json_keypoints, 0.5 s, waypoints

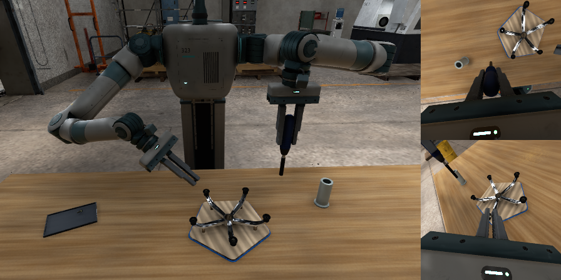R 542 -24 118, 24 75 -62, 68 -59 -45, 8. L 529 253 246, 0 0 -100, 0 -100 0, 31. Camera 1173 22 586, -89 1 -46, 2 100 -1
{"right": {"points": [512.5, -114.4, 191.9, 532.1, -16.2, 124.4, 551.3, -32.8, 111.8]}, "left": {"points": [529.2, 253.2, 366.3, 529.5, 227.5, 246.4, 529.4, 278.5, 246.3]}}

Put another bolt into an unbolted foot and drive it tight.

{"right": {"points": [495.5, -8.3, 162.8, 521.3, 102.5, 123.4, 539.8, 95.5, 120.7]}, "left": {"points": [529.2, 253.4, 367.0, 529.5, 235.6, 247.1, 529.4, 270.6, 247.0]}}
